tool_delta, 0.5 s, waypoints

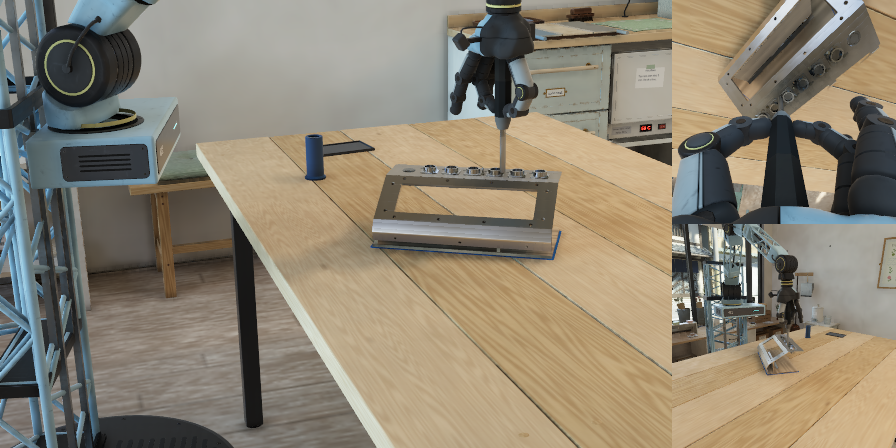R 279 356 1722, 0 100 6, -47 -5 88, 21, tips 0 -26 157, 30 95 177, 0 18 159, -30 95 176. Camera 579, -1 31 95, 100 3 0

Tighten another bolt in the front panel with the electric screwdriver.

R501500502500500500486t500512494i500500500m500479489r500500500
